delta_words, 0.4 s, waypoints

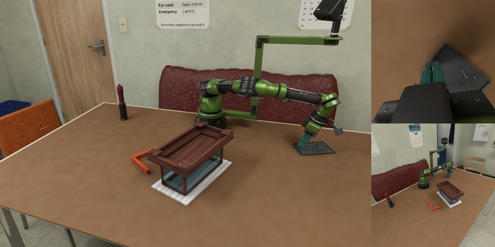R 487 584 979, -25 95 19, 58 -1 81, 6. Camera 625, -1 43 90, 100 3 0

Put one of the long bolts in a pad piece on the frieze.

R left 87 up 46 near 110 tipnear 21 ccw 3 tipleft 12 close 6
